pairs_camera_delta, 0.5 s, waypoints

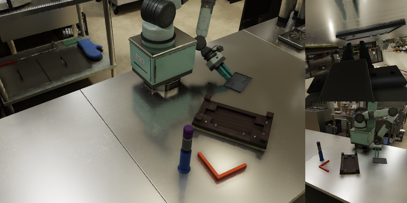R 387 -131 1445, 65 75 -4, 63 -51 59, 18. Camera 882, 0 -76 -65

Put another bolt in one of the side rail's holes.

position x=+11 y=+19 z=-1 rotation rx=-0.1 ry=-2.0 rz=-1.7 grip=-10
